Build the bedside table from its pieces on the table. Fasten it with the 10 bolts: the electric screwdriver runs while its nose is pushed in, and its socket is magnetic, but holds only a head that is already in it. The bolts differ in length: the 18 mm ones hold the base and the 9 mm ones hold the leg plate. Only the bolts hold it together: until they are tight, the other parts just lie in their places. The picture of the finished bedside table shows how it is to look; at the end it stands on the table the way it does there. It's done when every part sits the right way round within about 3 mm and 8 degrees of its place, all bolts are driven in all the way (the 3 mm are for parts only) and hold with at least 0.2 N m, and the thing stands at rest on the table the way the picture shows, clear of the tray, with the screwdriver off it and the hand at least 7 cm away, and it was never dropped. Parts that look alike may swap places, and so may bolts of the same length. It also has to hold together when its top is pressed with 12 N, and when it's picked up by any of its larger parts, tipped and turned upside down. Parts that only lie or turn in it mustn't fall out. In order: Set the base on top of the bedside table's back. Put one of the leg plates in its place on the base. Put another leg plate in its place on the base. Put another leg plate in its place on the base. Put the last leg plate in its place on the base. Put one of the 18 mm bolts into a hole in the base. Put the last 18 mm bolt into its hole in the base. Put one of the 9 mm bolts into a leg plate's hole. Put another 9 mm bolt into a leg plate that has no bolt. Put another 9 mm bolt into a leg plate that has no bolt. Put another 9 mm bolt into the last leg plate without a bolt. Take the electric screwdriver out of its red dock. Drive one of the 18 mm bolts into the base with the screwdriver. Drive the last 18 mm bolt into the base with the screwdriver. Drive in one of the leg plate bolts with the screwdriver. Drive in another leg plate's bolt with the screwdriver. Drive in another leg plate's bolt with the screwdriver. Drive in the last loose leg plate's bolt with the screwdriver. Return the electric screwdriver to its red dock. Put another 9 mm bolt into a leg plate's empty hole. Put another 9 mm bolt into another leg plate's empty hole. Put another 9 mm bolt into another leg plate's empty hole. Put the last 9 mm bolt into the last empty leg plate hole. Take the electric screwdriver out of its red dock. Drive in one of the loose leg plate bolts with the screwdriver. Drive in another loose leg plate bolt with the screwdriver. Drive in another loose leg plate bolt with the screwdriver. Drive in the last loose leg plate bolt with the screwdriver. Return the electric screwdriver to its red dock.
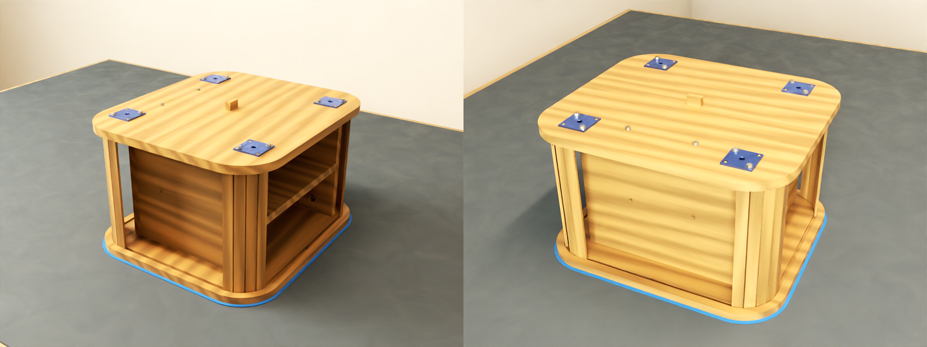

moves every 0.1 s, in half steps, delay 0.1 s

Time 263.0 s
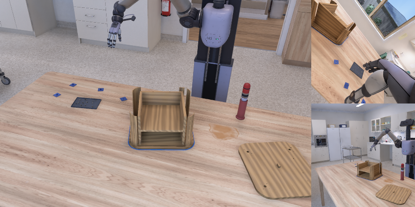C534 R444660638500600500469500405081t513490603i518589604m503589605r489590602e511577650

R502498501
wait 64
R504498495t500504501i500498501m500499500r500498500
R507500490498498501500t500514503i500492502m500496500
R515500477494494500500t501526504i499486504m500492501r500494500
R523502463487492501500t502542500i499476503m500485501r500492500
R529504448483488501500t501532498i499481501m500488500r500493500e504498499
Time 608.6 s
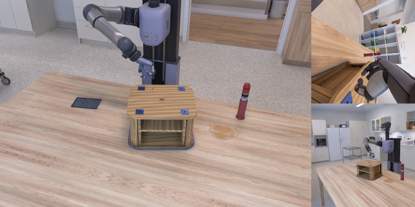C534 R491677564510591459596501526003t514528590i515551592m505537562r492534555e417613625

R490508507499488502500
R474516511500472506500
R456526517501454511500
R440536523502438515500
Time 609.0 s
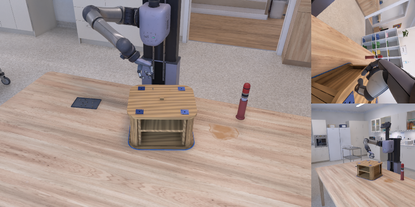C534 R488679565513591460592504538003t514528590i515551592m505537562r492534555e415616625

R426542527503426518500
R419546529503420518500
R419546531503416519500
R417548529503414519500
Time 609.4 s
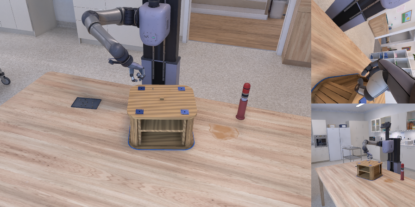C534 R476686569519593468569511572003t514528590i515551592m505537562r492534555e415623624

R417548529503414519500
R417548529503414519500
R417546529502414521500
R419548529502414521500
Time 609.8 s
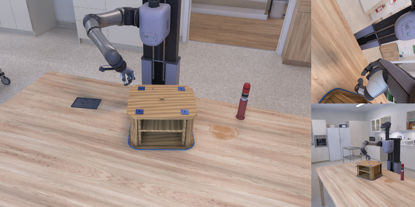C534 R461695575522595480522515596003t514528590i515551592m505537562r492534555e416626622

R419550529502416521500
R419550529502416521500
R419550531502414521500
R420550532502414521500
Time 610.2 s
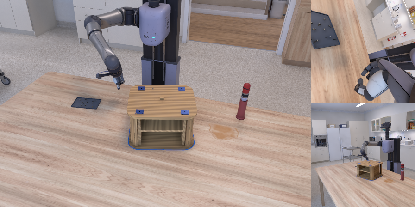C534 R449702579519597489481515597003t514528590i515551592m505537562r492534555e417627621

R423550530502414521500
R423548530502416521500
R420546532502416521500
R420546534502416521500
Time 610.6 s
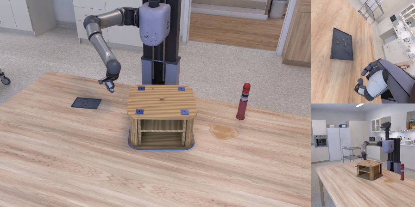C534 R435711584510599498433508574003t514528590i515551592m505537562r492534555e416627622

R420548534503414519500
R422548532503414519500
R422550532503414519500
R426548533503418519500
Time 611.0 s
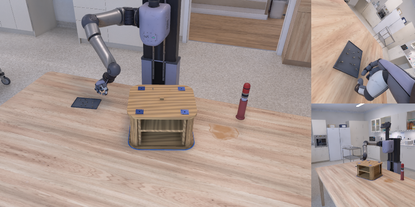C534 R423718589501600501409500541003t514528590i515551592m505537562r492534555e413626625

R431546531501424519500
R443536526502438515500
R460526518501454511500
R476514512500470506500
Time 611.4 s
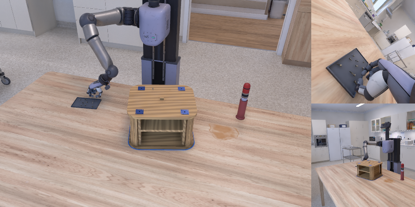C534 R412725593492600501401492506003t514528590i515551592m505537562r492534555e410626628

hold
hold
hold
hold
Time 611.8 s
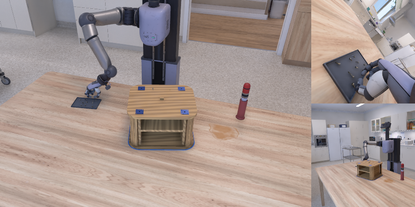C534 R411726594490600500400490499003t514528590i515551592m505537562r492534555e409625629

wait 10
R502500499
R502506492500502500500
R502512484500504500500
R503518480499506502500
R504520478
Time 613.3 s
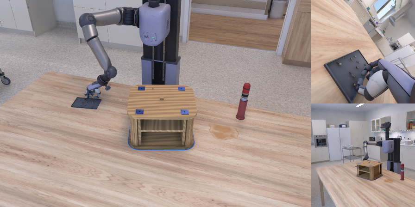C534 R411727592491600500400491500003t514528590i515551592m505537562r492534555e410627627

R504518485
R503514488
R504512495
R502510499
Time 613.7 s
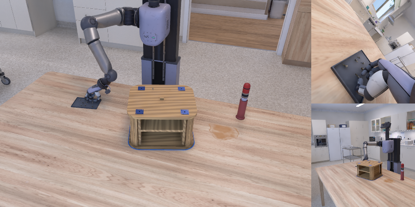C534 R411731590490599501401490502003t514528590i515551592m505537562r492534555e412630625

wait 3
R500502500
hold
hold
Rt501499502
hold
R500500500
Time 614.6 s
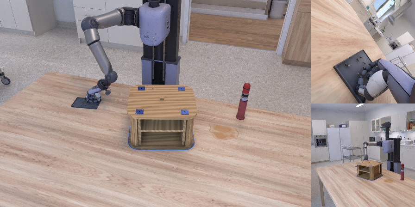C534 R411731589490599500401490501003t514528590i515551592m505537562r492534555e412630625

R500500500t501500501i500499500
Rt501503499i501496498m500500499r500500499
Rt501504498i501495498m500500497r500500497
Rt501504498
Rt500503499i500497499m500500497
Rm500500497r500500498
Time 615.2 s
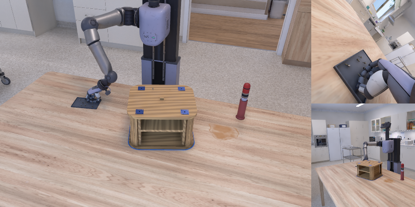C534 R411731589490599500401490502000t515532589i516546590m505537559r492534553e412630625

Rt500502500i500498500r500500498
Rt500502500m500500497r500500498
R502500501t500502500i500498500r500500498
Rt500503499i500497499m500500498r500500498
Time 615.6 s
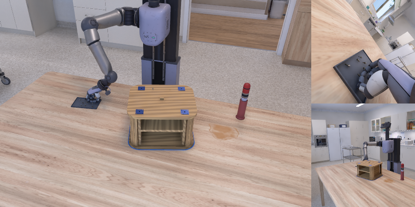C534 R411731589490599500401490502000t515534589i516545590m505537556r492534551e412630625

Rm500500498r500500498
Rr500501498
Rm500501498
hold
Rr500501499
hold
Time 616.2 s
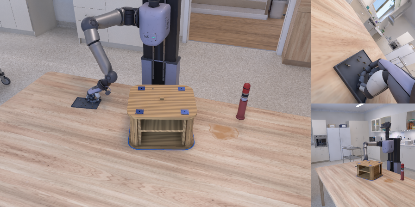C534 R411731589490599500401490502000t515534589i516545590m505538553r492536547e412630625

hold
R502498501
hold
R502496501
hold
R501494502
R501492502i501497498
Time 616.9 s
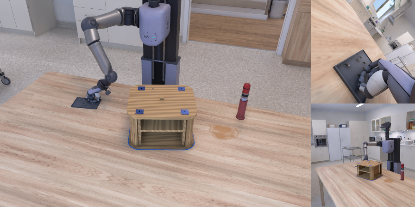C534 R411731589490599500401490502000t515534589i516545591m505538553r492536547e412630625

R501490502
R502492501
hold
hold
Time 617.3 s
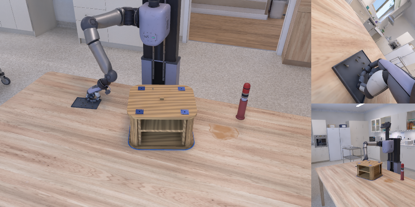C534 R411730590490599500401490502000t515534589i516545591m505538553r492536547e412629625

hold
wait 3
R502496501t500502500i500497499
R502490501t501501500i500498499m500500501r500500501
R501482502m500500502r500500502
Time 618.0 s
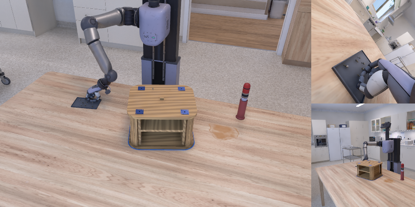C534 R411729589490599500401490502000t515534589i516545591m505538553r492536547e412629625

R501474502i500499499m500499503
R502470501t500500501r500499502
R502472501m500499502r500499502
R502480501m500500502r500499502
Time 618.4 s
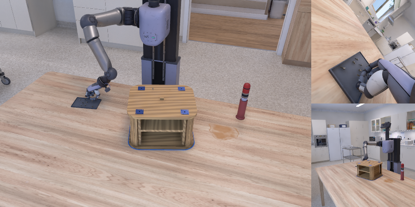C534 R411726590490599500401490501000t515533590i516545591m505537556r492535550e411626626

Rm500500502
Ri500499500r500500501
R502496501t500501499r500500501
Rm500500501
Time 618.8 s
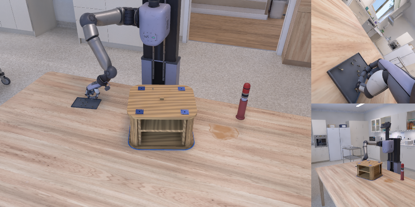C534 R411724590490599500401490502000t515533591i516545591m505536558r492535551e411625627

hold
Rr500500501
hold
Rm500500501
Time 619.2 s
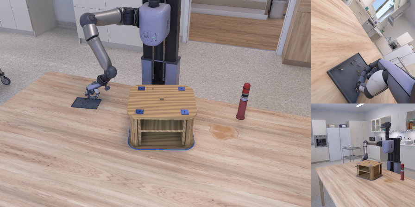C534 R411724590490599500401490502000t515533590i516545591m505536559r492534552e411625627

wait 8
Rt499501500
hold
hold
hold
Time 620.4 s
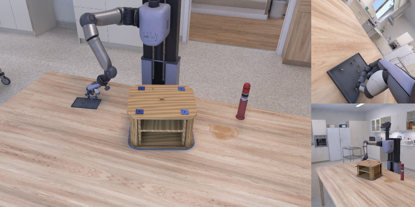C534 R411724590490599500401490502000t515533590i516545591m505536559r492534552e411625627

hold
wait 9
R502490501t501501499
R502478499
R502452499
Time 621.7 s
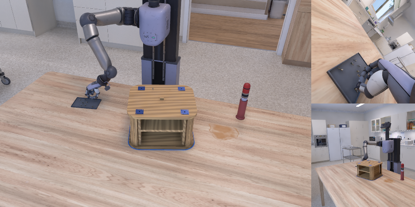C534 R411724590490599500401490502000t515533590i516545591m505536559r492534552e411624627

R501426498
R501400498e482440536
R500382500
R501372502
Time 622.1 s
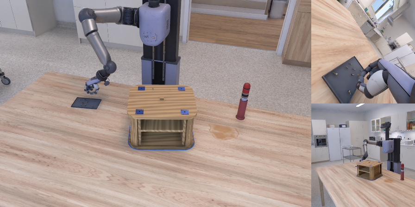C534 R411712589490599500401490502000t515533590i516545591m505536559r492534552e408616632

R503368505
R505368504
R506368502
R506376502
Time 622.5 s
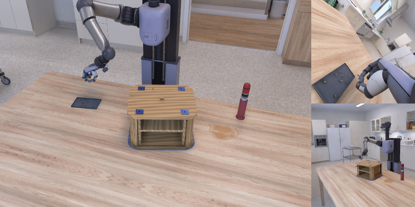C534 R411692590490599500401490502000t515533590i516545591m505536559r492534552e406604641

R506384502
R504406501
R502432501
R502458501
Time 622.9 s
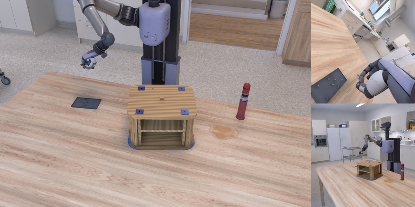C534 R411675590490599500401490502000t515533590i516545591m505536559r492534552e407597647

hold
hold
hold
hold
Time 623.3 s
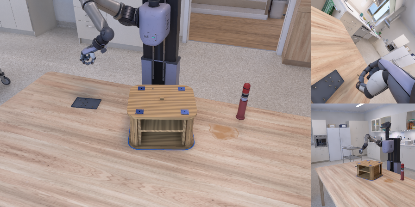C534 R411671590490599500401490502000t515533590i516545591m505536559r492534552e407596648

hold
Rt499501500
hold
B499504503
B497513510
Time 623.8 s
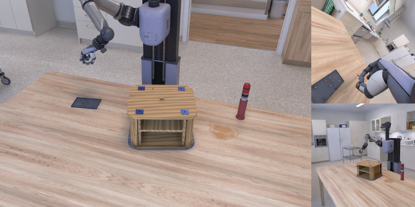C534 R411671589490599500401490501000t514534590i516545591m505536559r492534552e407596648

B494524518
B492534526
B489544533
B487552539
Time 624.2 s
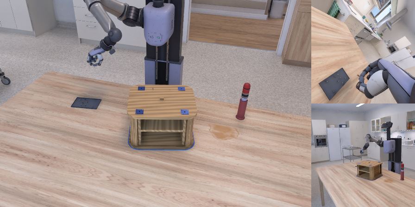C534 R433671582490599500401490494000t514534590i516545591m505536559r492534552e424596640

B485558543
B483562547
B482564549
B482565550
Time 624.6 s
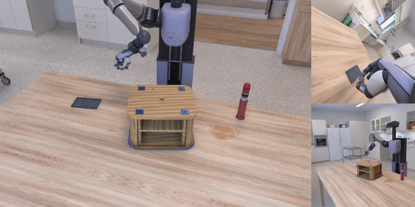C534 R468671573490599499402490482000t514534590i516545591m505536559r492534552e457596629

B483564549
Rt501501499 B483561547
B485556543
B487550538
